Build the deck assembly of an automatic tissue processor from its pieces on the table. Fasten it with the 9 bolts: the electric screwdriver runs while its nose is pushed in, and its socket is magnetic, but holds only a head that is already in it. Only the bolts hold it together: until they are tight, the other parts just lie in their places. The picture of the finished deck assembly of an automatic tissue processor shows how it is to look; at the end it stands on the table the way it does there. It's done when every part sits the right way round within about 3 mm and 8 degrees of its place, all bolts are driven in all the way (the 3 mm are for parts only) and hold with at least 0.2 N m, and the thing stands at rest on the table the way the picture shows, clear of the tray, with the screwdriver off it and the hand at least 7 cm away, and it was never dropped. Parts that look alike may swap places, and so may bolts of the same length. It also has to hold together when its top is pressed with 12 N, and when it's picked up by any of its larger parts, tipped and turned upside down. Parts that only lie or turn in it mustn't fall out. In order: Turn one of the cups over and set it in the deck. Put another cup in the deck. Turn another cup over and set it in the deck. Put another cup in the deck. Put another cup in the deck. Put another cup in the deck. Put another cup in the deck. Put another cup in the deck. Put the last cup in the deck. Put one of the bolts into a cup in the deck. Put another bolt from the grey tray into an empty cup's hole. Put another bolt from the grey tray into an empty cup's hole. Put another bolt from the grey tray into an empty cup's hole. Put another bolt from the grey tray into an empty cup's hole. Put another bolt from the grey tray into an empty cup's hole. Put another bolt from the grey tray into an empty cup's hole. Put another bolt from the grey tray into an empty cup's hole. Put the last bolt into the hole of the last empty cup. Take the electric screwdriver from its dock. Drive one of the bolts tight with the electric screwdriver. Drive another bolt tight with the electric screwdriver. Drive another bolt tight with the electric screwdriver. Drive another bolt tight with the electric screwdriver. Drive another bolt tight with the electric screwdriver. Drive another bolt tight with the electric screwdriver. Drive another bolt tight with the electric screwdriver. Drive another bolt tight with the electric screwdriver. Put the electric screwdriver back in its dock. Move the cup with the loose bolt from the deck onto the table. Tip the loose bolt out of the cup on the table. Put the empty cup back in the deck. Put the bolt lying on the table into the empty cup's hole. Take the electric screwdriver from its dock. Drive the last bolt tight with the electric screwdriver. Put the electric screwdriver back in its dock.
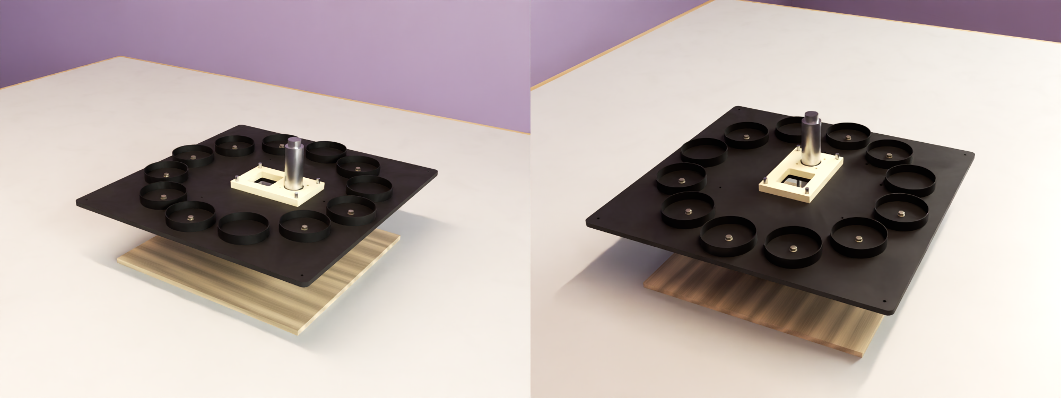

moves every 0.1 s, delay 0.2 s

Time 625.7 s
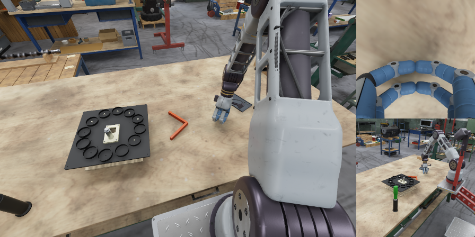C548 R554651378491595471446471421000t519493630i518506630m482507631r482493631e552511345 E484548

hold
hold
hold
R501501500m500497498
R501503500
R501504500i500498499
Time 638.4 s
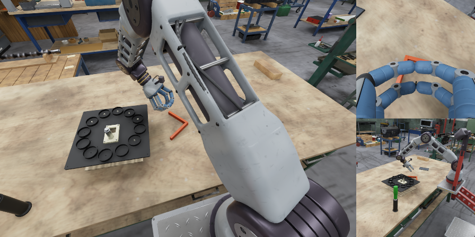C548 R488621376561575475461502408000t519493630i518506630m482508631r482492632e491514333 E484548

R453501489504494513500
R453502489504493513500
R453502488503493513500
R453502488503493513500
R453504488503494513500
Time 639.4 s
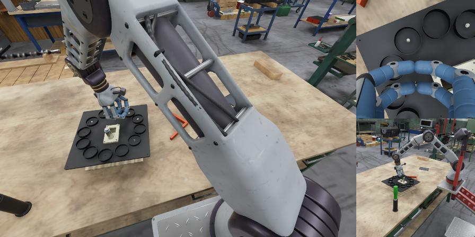C548 R436623365524597497484501401000t519493630i518506630m482508631r482492631e478508316 E484548

R456503483501493513500
R460505478500493513500
R463508472500494512500
R470508475500496510500
R479507481500497507500
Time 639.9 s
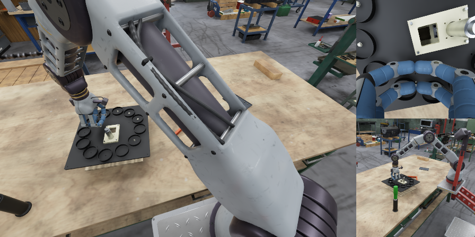C548 R412625356502600500496500400000t519493630i518506630m482508631r482492631e472508310 E484548

R489504490500498504500
hold
hold
R501500500
hold
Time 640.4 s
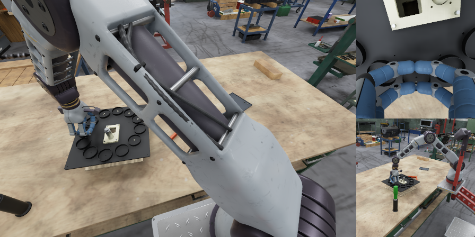C548 R404628349493600500500500400000t519493630i518506630m482508631r482492631e470508306 E484548

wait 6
R500502499500500501500
R501505499500501501500
R501506499
R500505500
Rm500496498
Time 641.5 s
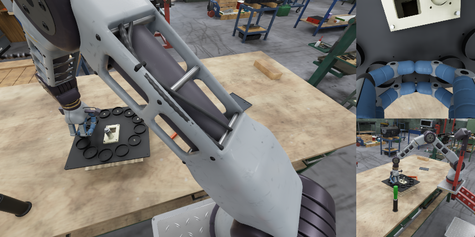C548 R404629349492600500499500400000t519493630i518506630m482508631r482492631e470508306 E484548

hold
hold
hold
hold
hold
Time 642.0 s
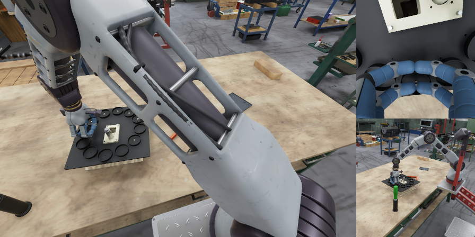C548 R404630349492600500499500400000t519493630i518506630m482508631r482492631e469508307 E484548

hold
hold
hold
R500501500
hold
R500501500
R500501500
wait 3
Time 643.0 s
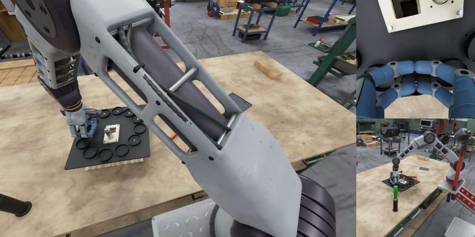C548 R404630349492600500499500400000t519493630i518506630m482508631r482493631e469508307 E484548

hold
R500501500
R499501500
hold
hold
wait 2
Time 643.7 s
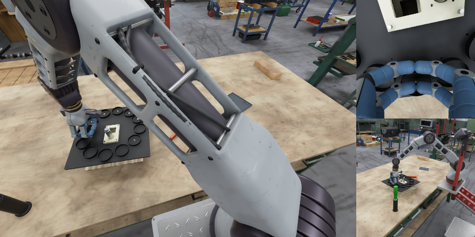C548 R404631349492600500499500400000t519493630i518506630m482508631r482493631e469509307 E484548

R500501500
hold
hold
hold
hold
hold
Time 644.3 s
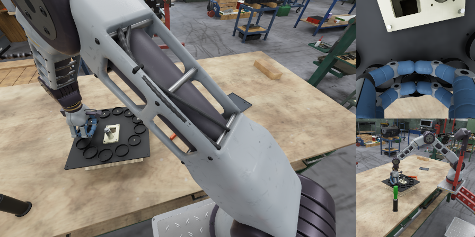C548 R404631349492600500499500400000t519493630i518506630m482508631r482493631e469509307 E484548

R500501501
hold
hold
hold
R500501500
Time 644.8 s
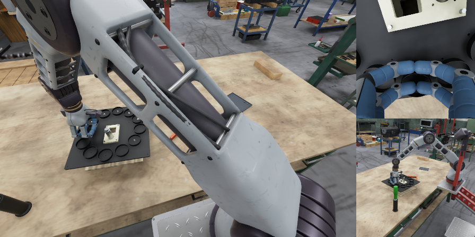C548 R404631349492600500499500400000t519493630i518505629m482508631r482493631e469509307 E484548

hold
hold
hold
hold
hold
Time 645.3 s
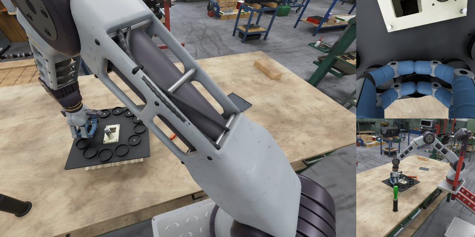C548 R404632349492600500499500400000t519493630i518505629m482508631r482493631e469509307 E484548

hold
hold
hold
Rt500499500i500501500r500503498
Rt500498501i500503501m500499499r500500499
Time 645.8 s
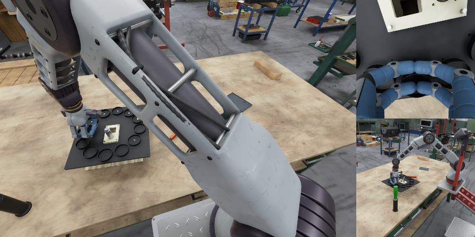C548 R404632349492600500499500400000t519493630i518505629m482508631r482493631e469509307 E484548

Rt500496500i500505501m500502499r500497499
Rt500497501i500505502m500503500r500496500
Ri500504501m500503500
Rr500498500
R500499500
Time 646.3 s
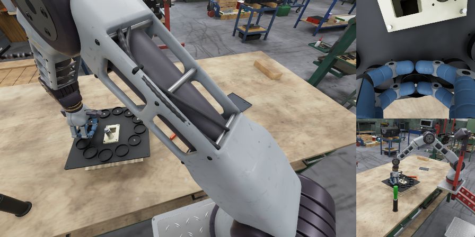C548 R404632349492600500499500400003t519490630i518509630m482509630r482491630e469509307 E484548

R500498500
R500496500
R500494500
R500495500
hold
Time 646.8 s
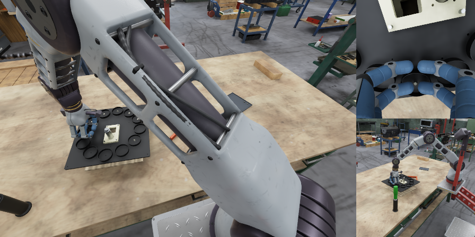C548 R404631349492600500499500400005t519489631i518511631m482511631r482489630e469509307 E484548

hold
hold
hold
hold
hold
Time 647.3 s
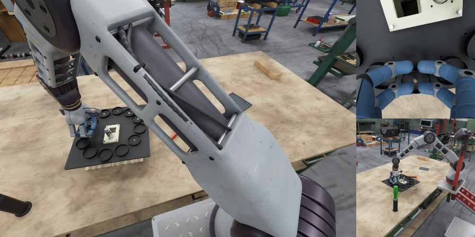C548 R404629349492600500499500400005t519489631i518511631m482511631r482489630e469508307 E484548

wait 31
R500499500
R500495500
R501487500
R501482500
R500481500
R500486500
hold
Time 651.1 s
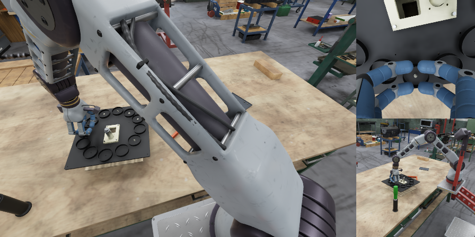C548 R404625349492600500499500400005t519489631i518511631m482511631r482489630e471506306 E484548

hold
hold
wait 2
B500505500
B500517500
B500534500
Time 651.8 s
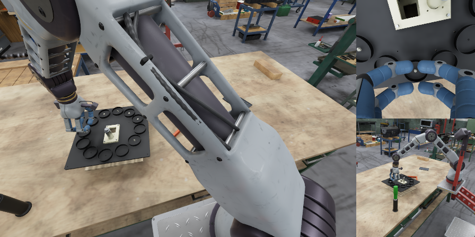C548 R404621349492600500499500400005t519489631i518511631m482511631r482489630e472504305 E484548

B500547500
B500554500
B500554500
B500547500
R500500500 B500534500
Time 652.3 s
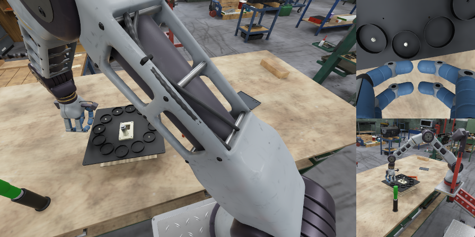C548 R401623347492600500501500400005t519489631i518511631m482511631r482489630e470506304 E484548

B500516500
hold
hold
hold
hold
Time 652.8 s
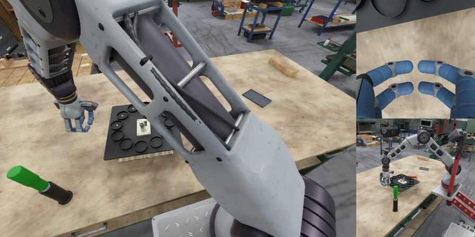C548 R406623347492600500501500400005t519489631i518511631m482511631r482489630e475506305 E484548

hold
hold
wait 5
R505500501500503500500
R514499504500508500500
R526499507499514499500
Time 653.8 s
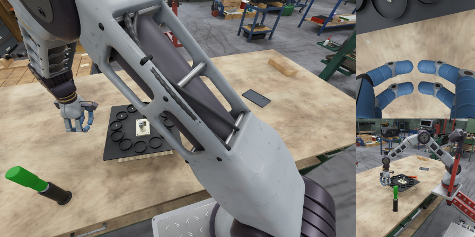C548 R405623347492600500501500400005t519489631i518511631m482511631r482489630e474506305 E484548

R537499510499521499500
R544498512499526499500
R547496512499528499500
R547496513498528499500
R547496513498528499500
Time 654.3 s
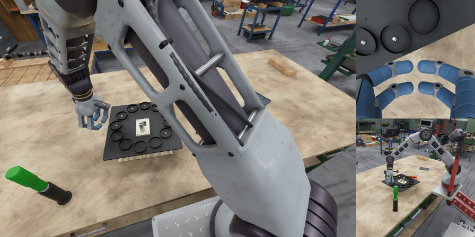C548 R420622351493600501471499404005t519489631i518511631m482511631r482489630e482500306 E484548

R547498514498528499500
R546497514499527499500
R545497515499527499500
R545497514498528499500
R546498514498528500500
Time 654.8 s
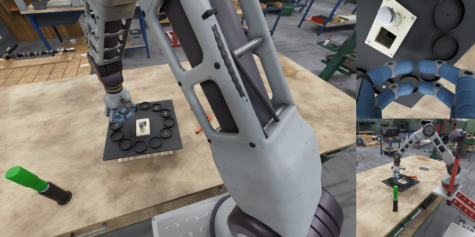C548 R445621359495600501427497431005t519489631i518511631m482511631r482489630e495492309 E484548

R545498515498527500500
R545498516499527500500
R545499516499528500500
R544499516499528500500
R543499517498528500500
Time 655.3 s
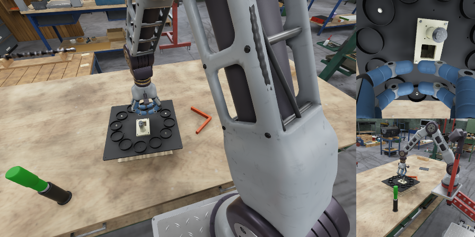C548 R469619367495600500403495476005t519489631i518511631m482511631r482489630e508488312 E484548

R543499517498527501500r500501500
R544499518499527501500
R544500518500528501500
R544500519500528501500
R544500519499528501500
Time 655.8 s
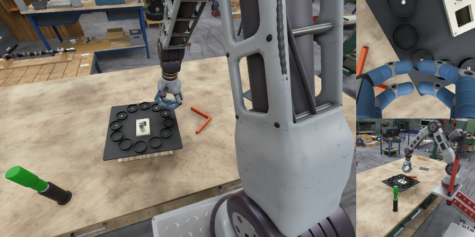C548 R493619376493600500404493527005t519489631i518511631m482511631r482489630e520487316 E484548

R545500519499527501500
R546500519500527501500
R545500519500528501500
R545501519500528501500
R545502519500528501500
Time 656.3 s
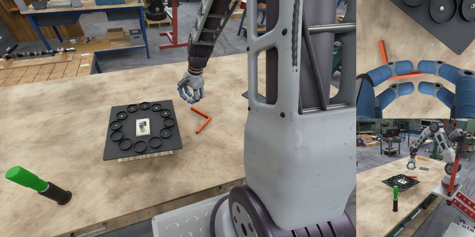C548 R517619386491600503430492571005t519489631i518511631m482511631r482490630e533487320 E484548

R546504519501527501500
R546506520501527501500
R547507520501528501500
R548507520501528501500
R549508520501527501500
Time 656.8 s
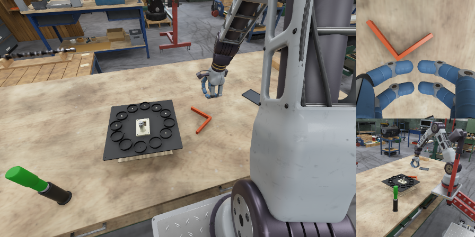C548 R541620397491599508475490596005t519489631i518511631m482511631r482490630e544491326 E484548

R549511521501527501500
R549513521501527500500
R548514519502527500500
R547515518502526500500i500499500m500499500
R545516518502526500500
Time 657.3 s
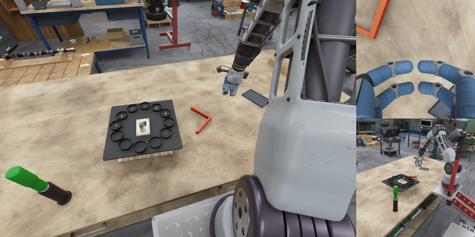C548 R567626408494599513525489596005t519489631i518511631m482511631r482490630e557498333 E484548

R545517518502526500500
R546518519502526500500
R546519520502526500500
R546520519502526499500
R547520518502525499500
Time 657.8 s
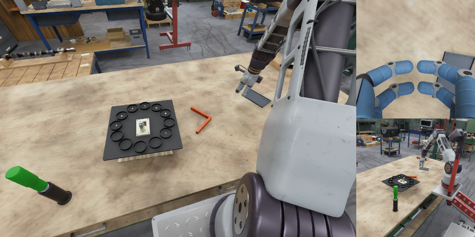C548 R592634418500599517568487573005t519489631i518510631m482510631r482490630e569510340 E484548

R548522517502525499500
R548522516502525499500
R547521516501525499500
R540518515501522499500
R530514511501517499500
